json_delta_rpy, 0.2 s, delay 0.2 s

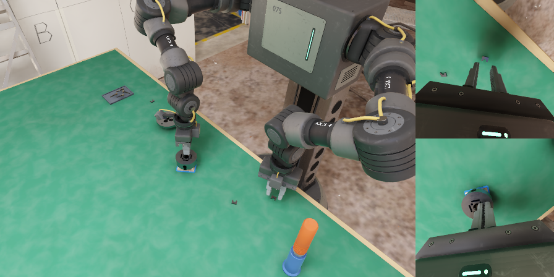R 496 -58 57, 0 0 -100, -69 -72 0, 3. L 381 240 42, 0 0 -100, -41 91 0, 26. Base. Camera 885 549 827, -44 -56 -71, -78 62 0

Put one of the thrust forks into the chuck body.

{"right": {"grip": 0.13}, "left": {"position": {"x": 0.5, "y": 0.5, "z": -4.6}, "rotation": {"roll": 0.0, "pitch": 0.0, "yaw": -0.3}}}
